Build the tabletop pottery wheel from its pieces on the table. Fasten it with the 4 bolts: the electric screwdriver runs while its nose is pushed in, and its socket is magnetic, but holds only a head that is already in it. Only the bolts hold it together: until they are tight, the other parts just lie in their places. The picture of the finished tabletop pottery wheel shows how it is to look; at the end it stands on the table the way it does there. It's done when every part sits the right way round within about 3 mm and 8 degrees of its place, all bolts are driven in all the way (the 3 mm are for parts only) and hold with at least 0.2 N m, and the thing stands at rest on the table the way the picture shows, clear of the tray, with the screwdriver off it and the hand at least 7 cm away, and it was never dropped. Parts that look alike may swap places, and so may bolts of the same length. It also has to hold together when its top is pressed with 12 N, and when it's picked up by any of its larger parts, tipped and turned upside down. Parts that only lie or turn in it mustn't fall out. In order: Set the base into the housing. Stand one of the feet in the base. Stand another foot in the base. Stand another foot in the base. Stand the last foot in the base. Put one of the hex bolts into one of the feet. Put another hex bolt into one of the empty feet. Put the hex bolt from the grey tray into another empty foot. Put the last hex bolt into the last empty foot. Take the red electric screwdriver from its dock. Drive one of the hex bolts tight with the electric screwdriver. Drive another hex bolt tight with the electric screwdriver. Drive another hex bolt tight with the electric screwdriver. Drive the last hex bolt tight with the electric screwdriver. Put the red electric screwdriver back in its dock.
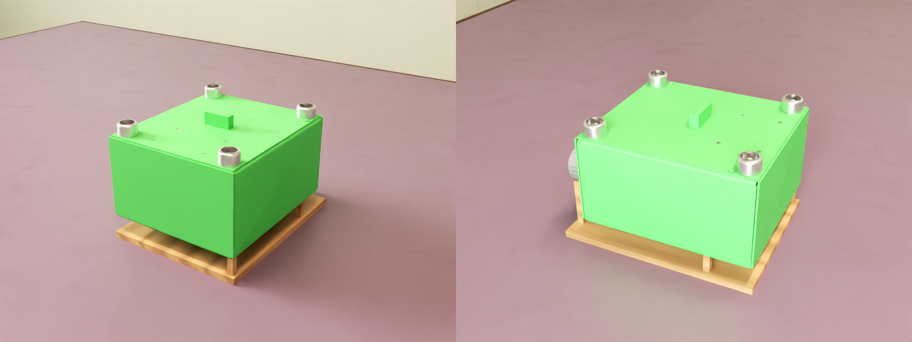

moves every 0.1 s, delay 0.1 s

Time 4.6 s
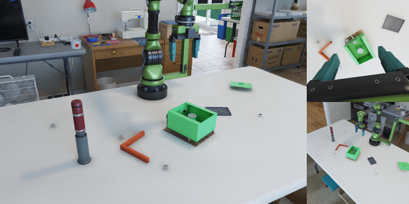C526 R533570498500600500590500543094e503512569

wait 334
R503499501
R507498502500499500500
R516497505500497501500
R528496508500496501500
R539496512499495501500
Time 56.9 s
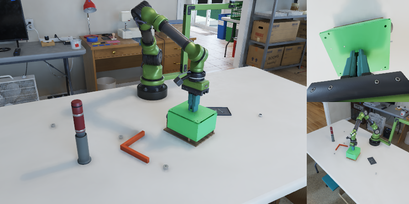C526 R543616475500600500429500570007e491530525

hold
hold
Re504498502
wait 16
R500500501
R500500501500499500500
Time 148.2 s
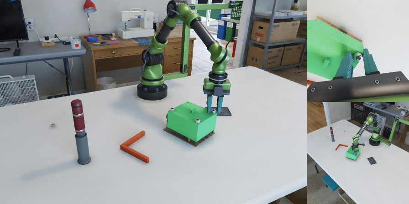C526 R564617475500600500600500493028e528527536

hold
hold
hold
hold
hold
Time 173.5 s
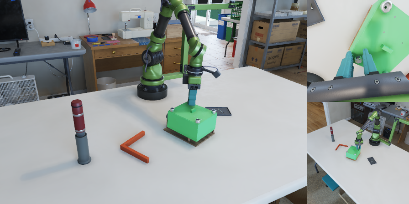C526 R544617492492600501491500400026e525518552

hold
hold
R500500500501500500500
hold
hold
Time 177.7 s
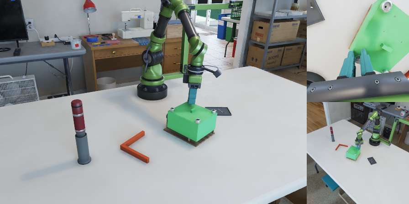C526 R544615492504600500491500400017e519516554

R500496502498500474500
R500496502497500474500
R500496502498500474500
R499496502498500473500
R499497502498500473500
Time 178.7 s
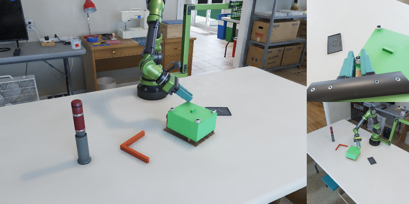C526 R543612495586550492490501400017e506519541

R498499502497500475500
R498501501498500478500
R498502501498500483500
R499503501499500489500e491518478
R500504501499499494500
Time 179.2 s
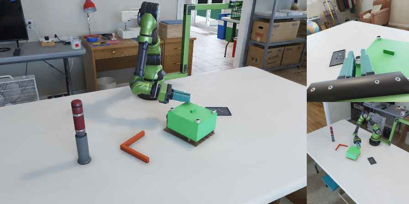C526 R542613495598516490490500401017e499530523

R500504501
R499502501500500500500
hold
R500501500
R500501500
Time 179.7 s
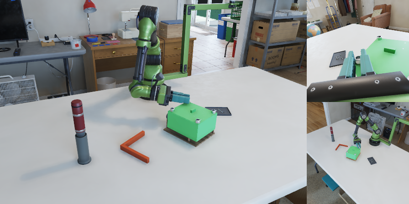C526 R542614496599514490490500400017e498532521

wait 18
R501501501
hold
hold
hold
hold
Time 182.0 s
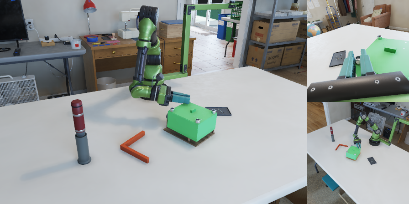C526 R542614496599514490490500400017e498532521

hold
hold
hold
hold
hold
hold
hold
hold
hold
hold
hold
hold
hold
R500500500500500500514
R500500500500500500511
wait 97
R500498500
R500496500500500501500
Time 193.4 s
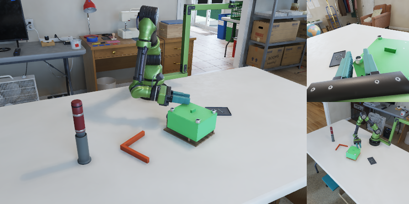C526 R542614496599514490490500400028e498532521

R502493501500500504500
R504491503501500508500
R508491505502500514500
R510494506502500520500
R512497508502500524500
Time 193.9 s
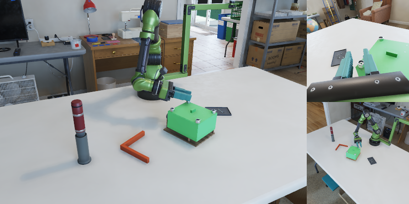C526 R544610497596526491491500400028e503524531

R513499509502500526484
R513500508503500527500
R513501508503500527500
R513501508502500527500
R513501508502501527500
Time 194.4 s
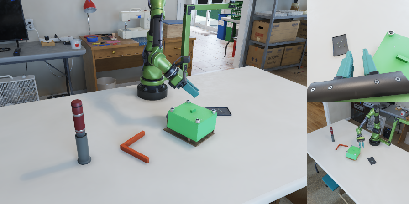C526 R551610502573568494491501400018e507513558

R513501507502501526500
R513502508503501526500
R514503509503501526500
R514504509503502526500
R518507511502504523500
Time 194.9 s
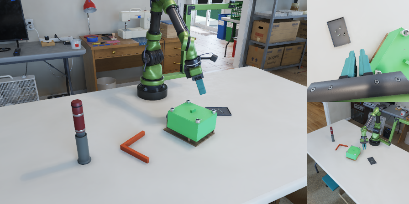C526 R560611507527596498491500400012e511513562

R522511514502506519500
R527517517502509513500
R531523520501511508500
R532529520500511503500
R530533517500511500500
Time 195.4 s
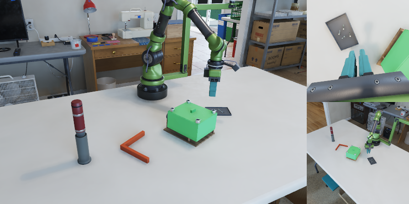C526 R572618515500600500478500402012e525517558

R523533514500509500500
R516529510500507499500
R509521505500504499500
R503513502500502500500
R501506501
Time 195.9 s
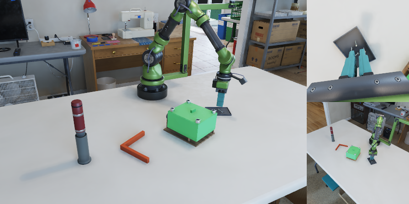C526 R584635521499600500464500407012e539524555

hold
R500501500
hold
hold
hold
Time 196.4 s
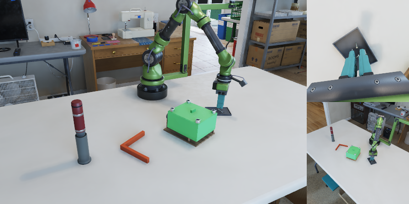C526 R584636521499600500464500407012e539524555

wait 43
R501501500
R503502499
R506505498500501499500
R509508497
R510509496500501500500
R509510496
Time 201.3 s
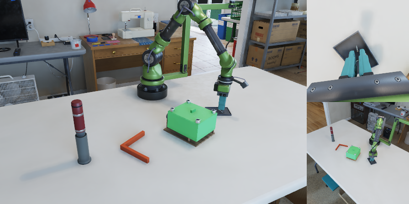C526 R586638520500600500463500407012e542526553

R507509497
R504507499
R501504500
R500502500500500500497
R500501500
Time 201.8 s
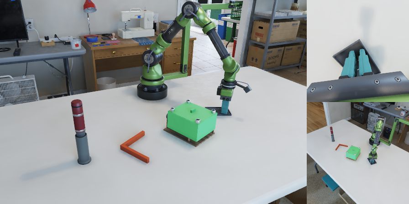C526 R589642519500600500462500407012e546529552

hold
hold
R500500500500500500497
hold
hold
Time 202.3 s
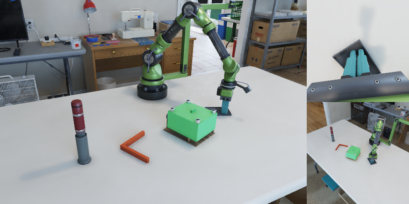C526 R589642519500600500462500407006e546529552

hold
hold
hold
hold
Re508502512
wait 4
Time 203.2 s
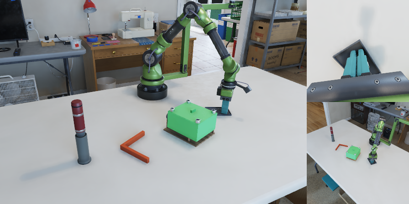C526 R589642519500600500462500407006e548530555

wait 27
R500497500
R501494498
R504492491
R508491483
R511495474
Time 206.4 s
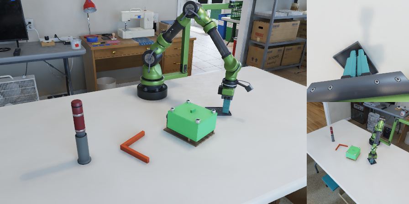C526 R591639515500600500462500407006e548530554

R513500470
R511504474
R508507482
R504508491
R502507497
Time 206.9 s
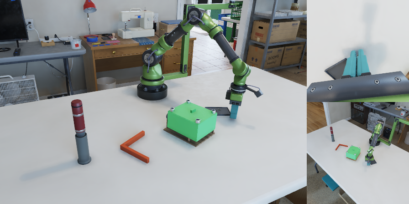C526 R596641504500600500462500407006e552536547

R501505499
R500503500
hold
R500501500
hold
hold
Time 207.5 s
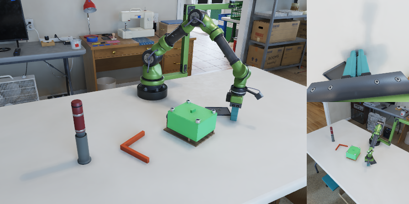C526 R596643504500600500462500407006e553537547

hold
hold
hold
hold
hold
hold
R500500500500500500505
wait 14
R499498499
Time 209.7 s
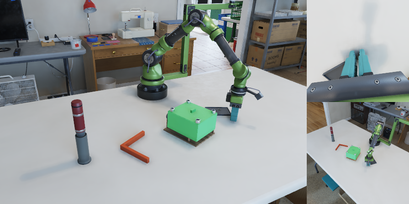C526 R596643504500600500462500407011e553537547

R499496499500500500504
R497493501
R494490503
R492489504
R490489504500500500497
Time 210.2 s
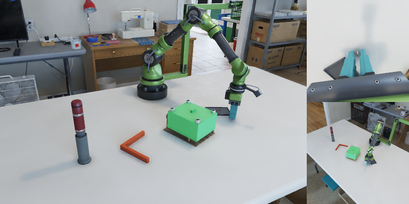C526 R594639505500600500462500407015e550534548

R491491504
R494494503
R497497501
hold
hold
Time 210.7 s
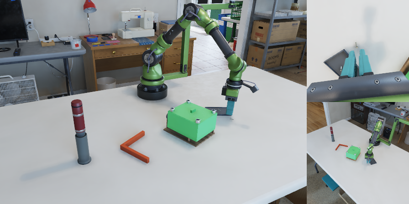C526 R591636506500600500462500407012e547531550

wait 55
R500503500
R500506500
R500510501
R500513501500499500500
R500513500
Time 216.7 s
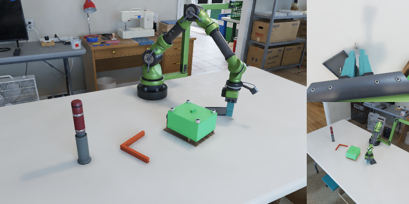C526 R591639506500600500462500407012e549533549

R500511500
R500507500
R500503500500500499488
R500501500
hold
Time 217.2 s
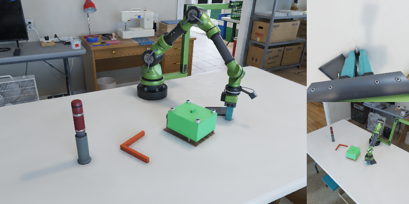C526 R591643506500600500463500407012e550534548

hold
hold
hold
hold
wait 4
Re507503508
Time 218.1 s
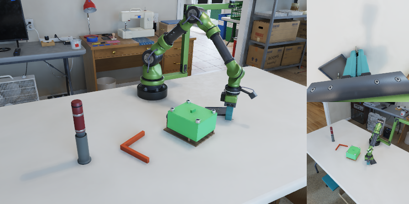C526 R591643506500600500463500407006e550534548

hold
R500501500
hold
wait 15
R500499500
R499497499
